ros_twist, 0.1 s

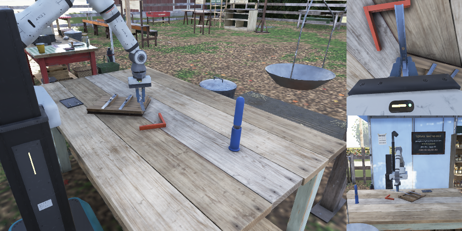R 21 -548 103, 0 0 -100, 39 92 0, 16. Base. Camera -1024 8 578, 73 -53 -44, -59 -81 0

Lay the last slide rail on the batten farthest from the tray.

twist: {linear: {x: 0.177, y: -0.128, z: -0.057}, angular: {x: -0.08, y: 0.01, z: -0.58}}
gripper: {position: 0.000}
cmd_vel: {linear: {x: 0.000, y: 0.000}, angular: {z: 0.00}}
